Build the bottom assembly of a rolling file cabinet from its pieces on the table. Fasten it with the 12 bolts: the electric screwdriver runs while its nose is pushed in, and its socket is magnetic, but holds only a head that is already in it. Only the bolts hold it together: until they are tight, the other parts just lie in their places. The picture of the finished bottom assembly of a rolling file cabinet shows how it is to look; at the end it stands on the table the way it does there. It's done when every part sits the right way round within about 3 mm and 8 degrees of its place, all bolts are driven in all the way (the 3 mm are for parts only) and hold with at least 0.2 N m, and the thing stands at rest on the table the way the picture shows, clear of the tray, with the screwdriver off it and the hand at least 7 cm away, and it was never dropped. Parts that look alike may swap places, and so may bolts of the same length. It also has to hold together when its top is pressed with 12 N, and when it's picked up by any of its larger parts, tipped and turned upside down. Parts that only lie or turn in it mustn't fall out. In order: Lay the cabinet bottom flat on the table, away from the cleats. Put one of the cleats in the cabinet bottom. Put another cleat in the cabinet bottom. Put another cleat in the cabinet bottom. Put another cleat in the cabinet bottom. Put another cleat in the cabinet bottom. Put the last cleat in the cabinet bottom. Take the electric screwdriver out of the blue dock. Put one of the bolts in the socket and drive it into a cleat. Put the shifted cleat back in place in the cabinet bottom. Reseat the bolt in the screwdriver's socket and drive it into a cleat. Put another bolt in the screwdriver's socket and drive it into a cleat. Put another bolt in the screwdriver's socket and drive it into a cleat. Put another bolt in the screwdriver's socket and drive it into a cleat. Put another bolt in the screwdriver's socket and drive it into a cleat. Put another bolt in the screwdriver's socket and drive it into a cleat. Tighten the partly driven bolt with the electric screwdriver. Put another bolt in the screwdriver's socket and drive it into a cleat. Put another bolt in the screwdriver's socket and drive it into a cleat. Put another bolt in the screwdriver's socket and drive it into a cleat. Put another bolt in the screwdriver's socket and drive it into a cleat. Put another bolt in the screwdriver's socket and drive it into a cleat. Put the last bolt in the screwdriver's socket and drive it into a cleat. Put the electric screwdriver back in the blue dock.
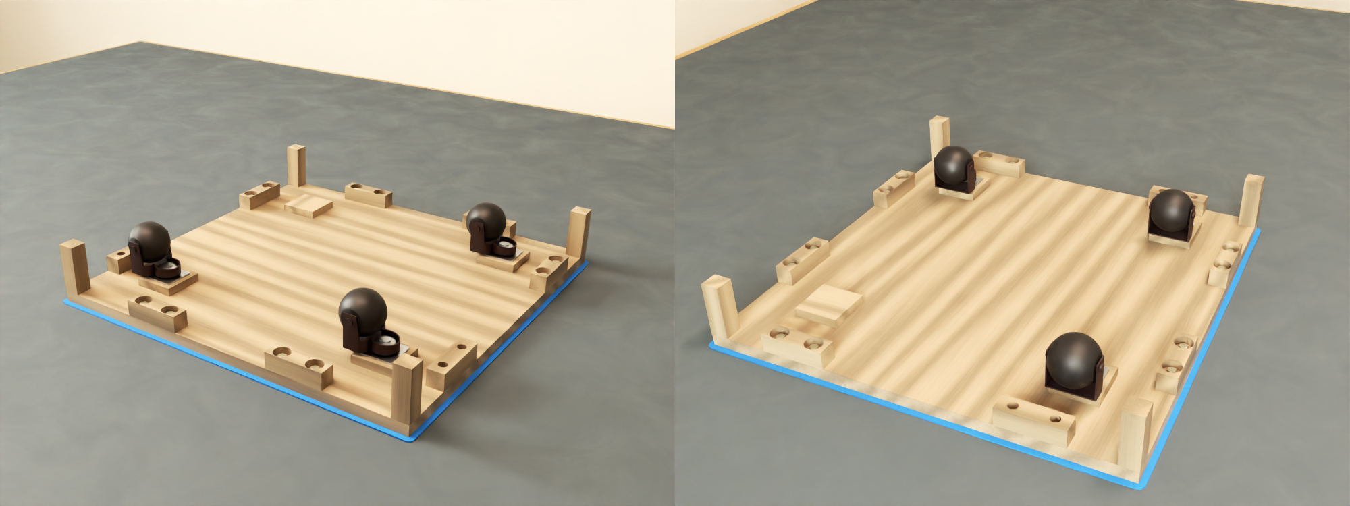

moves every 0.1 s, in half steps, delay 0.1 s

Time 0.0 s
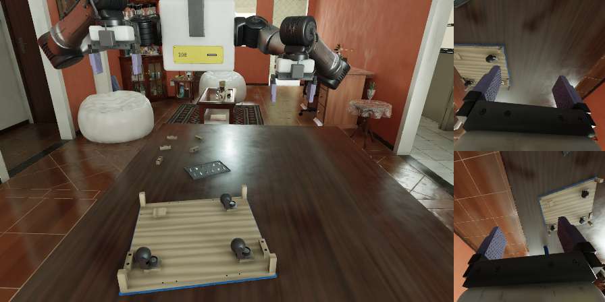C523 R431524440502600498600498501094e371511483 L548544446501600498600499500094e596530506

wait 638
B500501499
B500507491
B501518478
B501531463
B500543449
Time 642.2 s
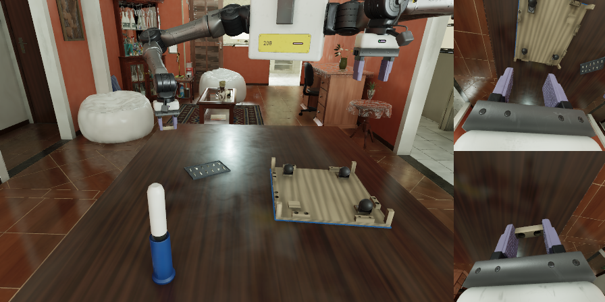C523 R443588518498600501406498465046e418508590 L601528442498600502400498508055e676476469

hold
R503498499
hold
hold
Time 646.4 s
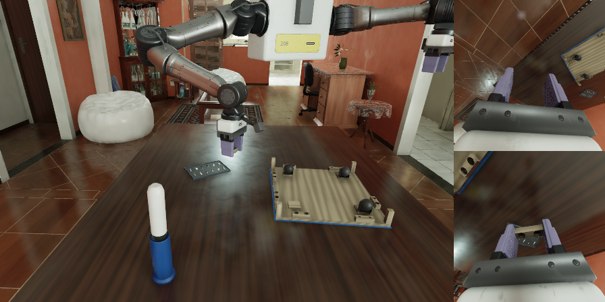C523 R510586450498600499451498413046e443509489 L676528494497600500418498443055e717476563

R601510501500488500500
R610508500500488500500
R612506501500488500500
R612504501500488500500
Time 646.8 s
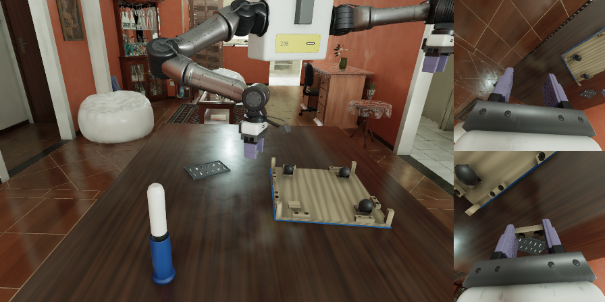C523 R529587451498600499458498409046e454519481 L677528494497600500418498443055e717476563

R609504502500488500500
R607506503498488499500e588532460
R606508507498486499500
R606508507500486500500
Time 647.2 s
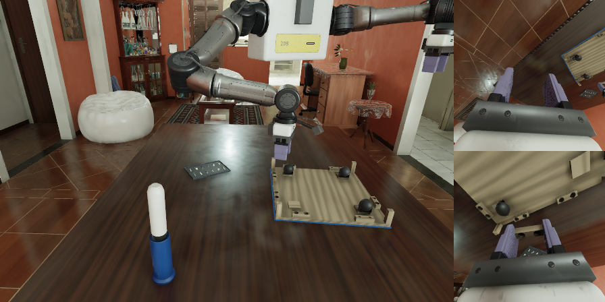C523 R551588451498600499466498406046e472527472 L677528494497600500418498443055e717476563

R608510506500488500500
R609510502500488500500
R608510501500488500500
R605510502501488498500
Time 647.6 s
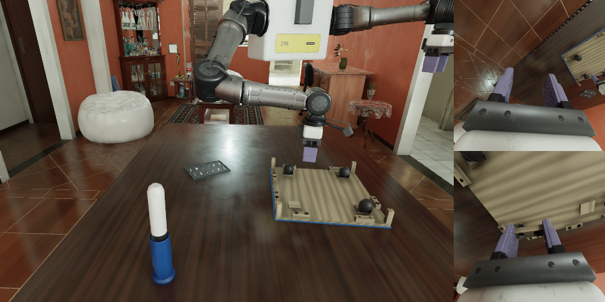C523 R574590452498600499474498403046e492533466 L677528494497600500418498443055e717476563

R605510502501488498500
R604510504498486499500
R606512505498488499500
R606518507500488500500
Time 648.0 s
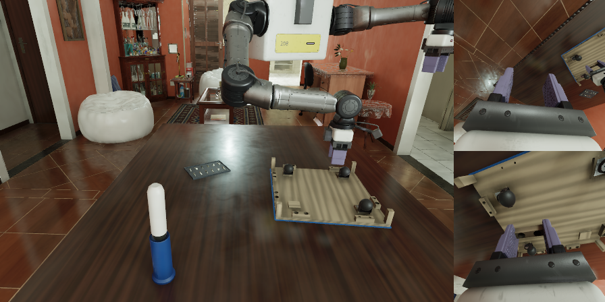C523 R595592453498600499483499401046e514536464 L677528494497600500418498443055e717476563

R597524506500488500500
R568538504
R538550500498496499500
R511556499
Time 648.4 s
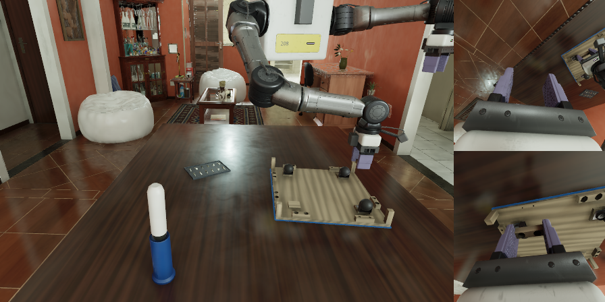C523 R615597454498600499491498400046e534537467 L677528494497600500418498443055e717476563

R500548500
R497528501
hold
R500500500
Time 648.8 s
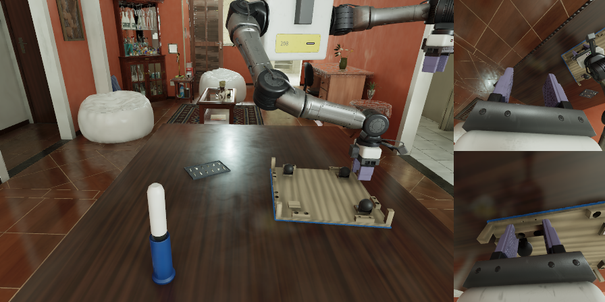C523 R616607454498600498491498400046e537540471 L677528494497600500418498443055e717476563

hold
hold
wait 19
R500506500
R502518501502500501500
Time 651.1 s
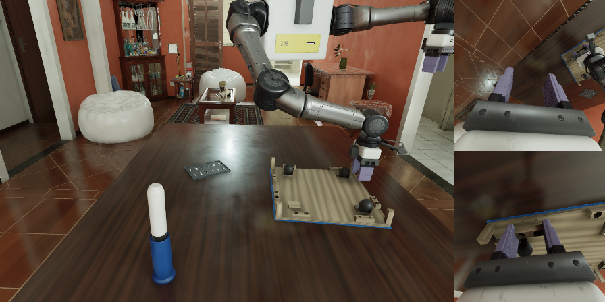C523 R616607454498600498491498400046e537540471 L677528494497600500418498443055e717476563

R502528501
R502524501
R500518500
R501512498
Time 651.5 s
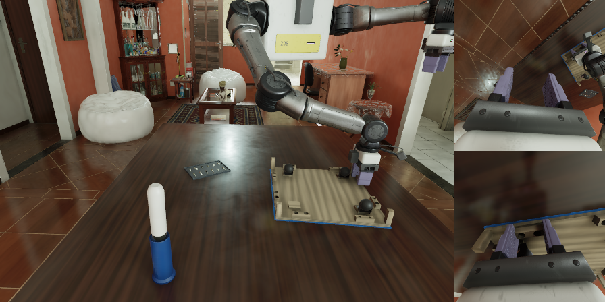C523 R617611454498600499491499400046e539541472 L677528494497600500418498443055e717476563

R500508500
R500504500
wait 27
R500504500500500500515
R500504500500500500510
hold
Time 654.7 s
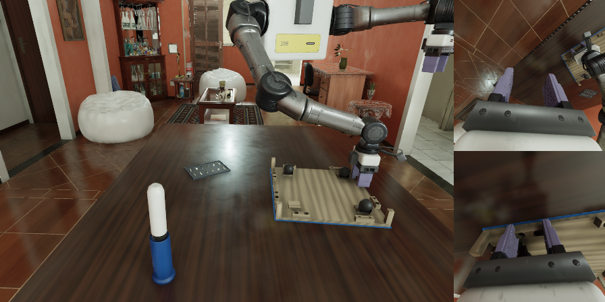C523 R617612454498600499491498400046e540542473 L676528494497600500418498443055e717476563

hold
hold
hold
hold
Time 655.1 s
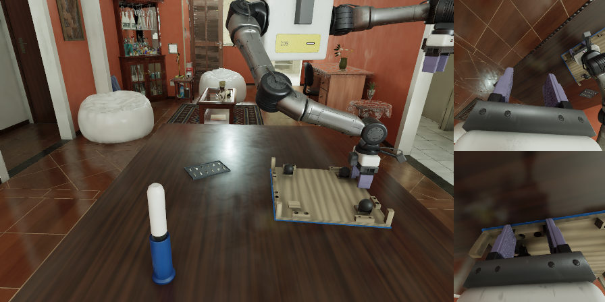C523 R617613454498600499491499400056e540542473 L677528494497600500418498443055e717476563

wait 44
R500498500
R500482500
R498458499500500500503
R496434494
R487418489500502500491
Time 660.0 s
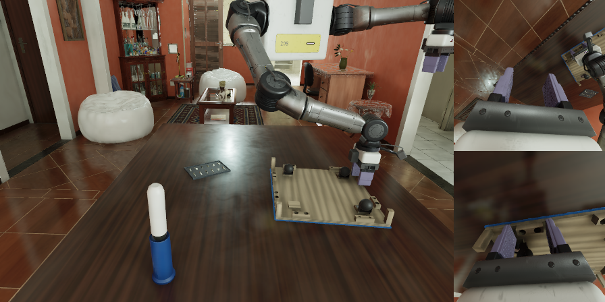C523 R617609454498600499492498400056e539541471 L677528494497600500418498443055e717476563

R471418479
R448428472502502501480
R433434466502504501500
R430432463500504500474
